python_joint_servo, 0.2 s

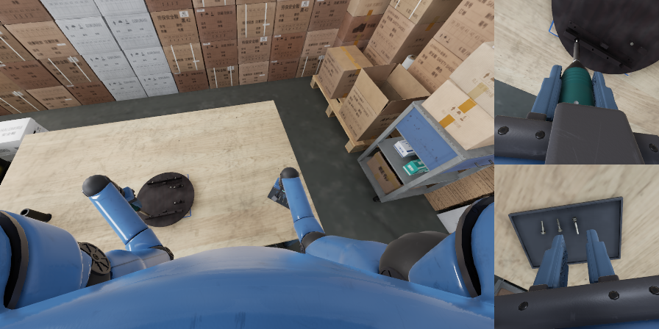R joints -4 6 70 -1 -75 34, 454 -191 52, 1 -1 -100, 49 87 0, 25. L joints 44 4 100 0 -104 -14, 352 478 205, 0 0 -100, 50 -87 0, 36. Torso joints 844. Base. Camera 97 -1 993, 50 -1 -87, -2 -100 0
right.servo_j([-0.074, 0.100, 1.221, -0.013, -1.309, 0.590])
right.gripper.move(0.025)
left.servo_j([0.767, 0.063, 1.753, 0.003, -1.819, -0.244])
left.gripper.move(0.036)
torso.move(0.844)
base.move(0.000, 0.000, 0.000)

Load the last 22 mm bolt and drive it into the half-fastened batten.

right.servo_j([-0.073, 0.111, 1.176, -0.012, -1.276, 0.588])
right.gripper.move(0.010)
left.servo_j([0.766, 0.059, 1.746, 0.003, -1.808, -0.243])
left.gripper.move(0.027)
